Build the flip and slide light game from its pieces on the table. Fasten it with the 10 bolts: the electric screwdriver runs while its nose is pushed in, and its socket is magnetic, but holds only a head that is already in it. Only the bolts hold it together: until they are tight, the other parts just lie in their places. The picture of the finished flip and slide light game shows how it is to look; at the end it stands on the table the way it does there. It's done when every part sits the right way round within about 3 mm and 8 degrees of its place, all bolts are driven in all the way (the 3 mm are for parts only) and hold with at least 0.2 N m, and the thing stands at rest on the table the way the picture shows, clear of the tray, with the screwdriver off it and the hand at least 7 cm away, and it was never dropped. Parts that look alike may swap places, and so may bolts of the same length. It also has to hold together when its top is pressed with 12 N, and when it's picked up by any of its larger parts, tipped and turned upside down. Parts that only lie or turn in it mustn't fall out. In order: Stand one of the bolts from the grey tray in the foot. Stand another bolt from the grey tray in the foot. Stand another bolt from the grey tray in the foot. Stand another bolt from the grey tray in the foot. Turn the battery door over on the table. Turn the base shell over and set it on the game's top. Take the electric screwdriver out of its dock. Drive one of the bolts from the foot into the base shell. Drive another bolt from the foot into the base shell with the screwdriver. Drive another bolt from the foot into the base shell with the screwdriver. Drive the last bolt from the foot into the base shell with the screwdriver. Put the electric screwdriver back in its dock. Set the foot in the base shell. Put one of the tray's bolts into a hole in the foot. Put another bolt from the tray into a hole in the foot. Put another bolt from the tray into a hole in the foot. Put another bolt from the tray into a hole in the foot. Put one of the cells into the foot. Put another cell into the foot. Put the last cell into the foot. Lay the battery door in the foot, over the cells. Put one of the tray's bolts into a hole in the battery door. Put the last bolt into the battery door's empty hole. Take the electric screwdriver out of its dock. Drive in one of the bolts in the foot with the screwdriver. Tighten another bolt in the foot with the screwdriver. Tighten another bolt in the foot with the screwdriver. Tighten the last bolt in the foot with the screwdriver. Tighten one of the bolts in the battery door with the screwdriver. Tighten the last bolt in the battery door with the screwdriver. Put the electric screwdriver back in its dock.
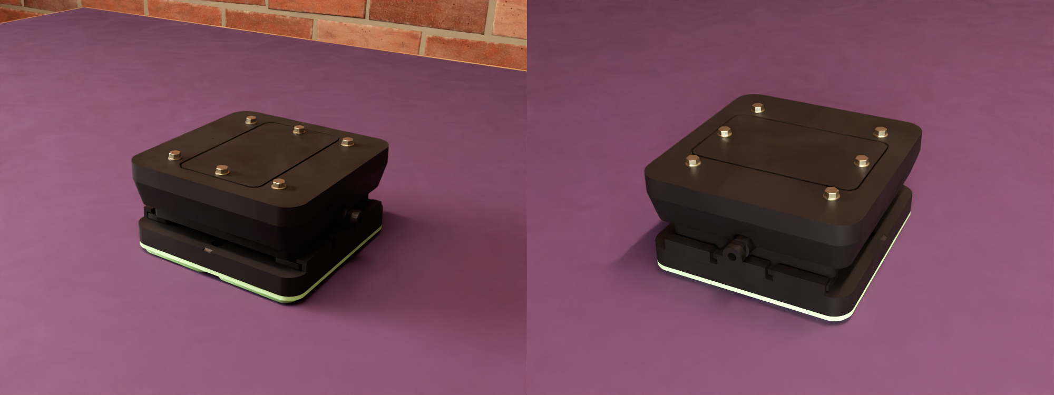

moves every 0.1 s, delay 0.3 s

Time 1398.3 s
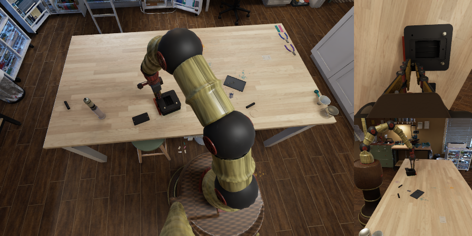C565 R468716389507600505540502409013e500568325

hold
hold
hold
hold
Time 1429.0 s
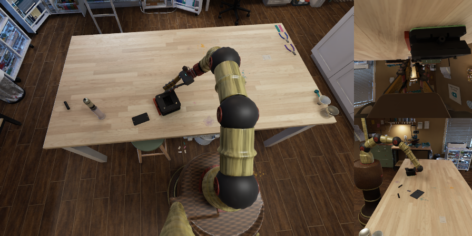C565 R481713401415538463540499408013e542608356

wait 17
R500500499
R499502499
R498502499
R498501499
R498500498
R499501498
R499500498
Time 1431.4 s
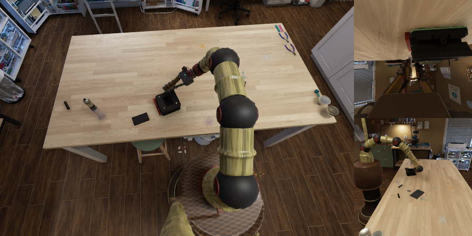C565 R480715401415538463540499408013e541609356

R500500498
R500499498
R500499498
hold
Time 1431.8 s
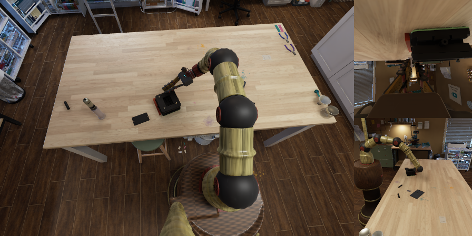C565 R479716400415538463540499408013e541610356

R500499498
hold
R500499498
hold
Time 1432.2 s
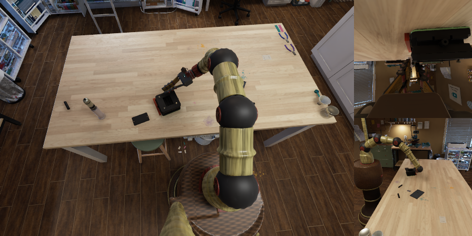C565 R479716400415538463540499408013e541610356

R500499499
R500499499
hold
R500499498
hold
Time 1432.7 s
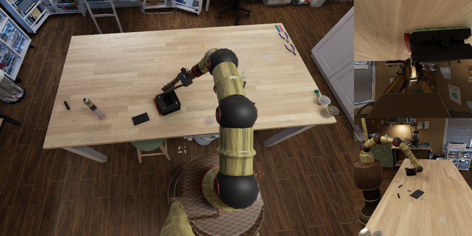C565 R479716400415538463540499408013e540610356

R500500499
R501498499
hold
hold
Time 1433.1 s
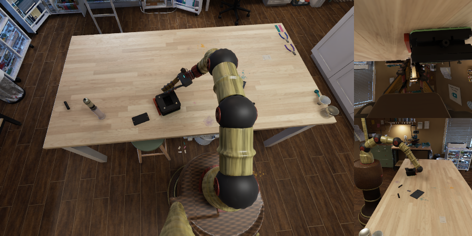C565 R478717400415538463540499408013e540611356

hold
hold
hold
hold
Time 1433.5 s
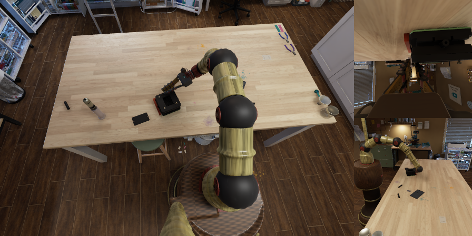C565 R479716400415538463540499408013e540610356

R502498500
R502498500500500501493
hold
hold
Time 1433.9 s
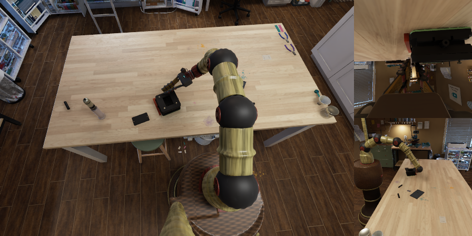C565 R479716400415538463540499408013e540610356

hold
hold
hold
hold
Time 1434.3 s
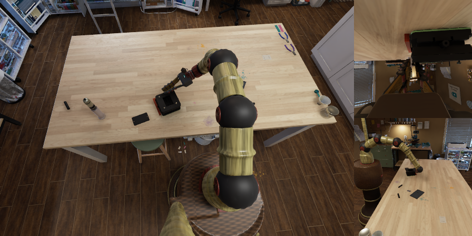C565 R479716400415537463540499408012e541611356

R501497499500500500497
R501497499500500500497
hold
hold
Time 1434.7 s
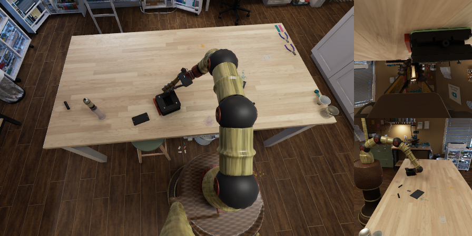C565 R479716400415537463540499408008e541611356

hold
hold
hold
hold
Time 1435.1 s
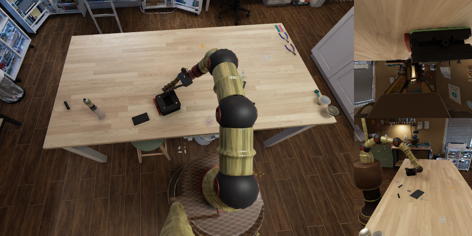C565 R479716400415537463540499408008e541611356

hold
hold
hold
hold
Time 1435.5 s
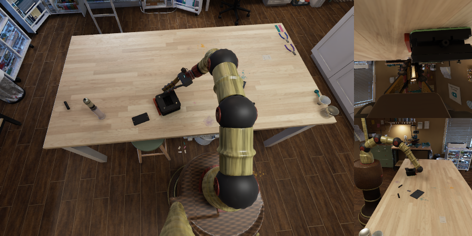C565 R479716400415537463540499408008e541611356

hold
hold
hold
hold
